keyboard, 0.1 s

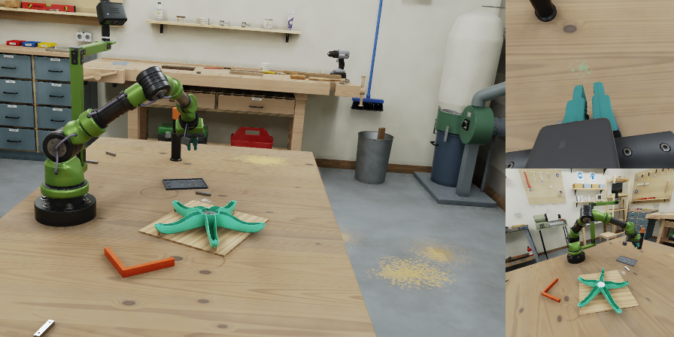R -187 505 1835, 4 81 59, 99 -12 9, 12. Camera 626, 2 30 95, 100 -7 0

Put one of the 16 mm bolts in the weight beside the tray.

> d7 f13 s12 q3
